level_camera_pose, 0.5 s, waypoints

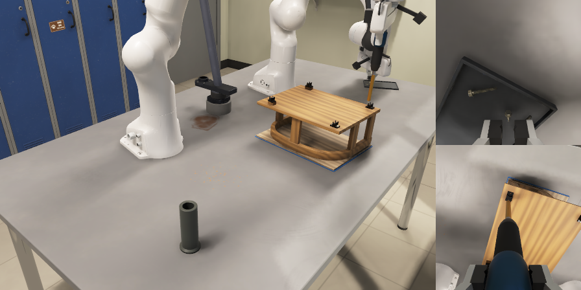R 479 271 1158, 2 100 -1, -50 0 -86, 34. L 716 589 1754, 0 100 0, -30 0 95, 10. Camera 620, 0 47 88, 100 0 0
R620568540502600499450500414034 L679647689500600500470500595010

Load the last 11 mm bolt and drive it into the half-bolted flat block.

R620569540502600499450500413000 L678651688
